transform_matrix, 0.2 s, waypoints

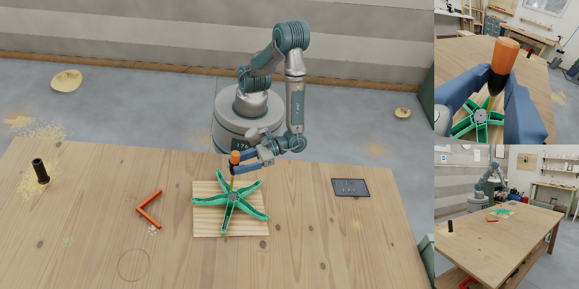R 502 -76 215, 33 -91 -25, -94 -34 -1, 31. Base. Camera 1503 -129 1283, -71 -1 -70, -6 100 6
matrix: 0.078 -0.941 0.329 0.502 -0.233 -0.338 -0.912 -0.076 0.969 -0.005 -0.246 0.215; gripper: 0.031
base: 0.000 0.000 0.000

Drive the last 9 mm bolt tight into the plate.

matrix: 0.075 -0.941 0.329 0.502 -0.234 -0.338 -0.912 -0.076 0.969 -0.009 -0.245 0.215; gripper: 0.022
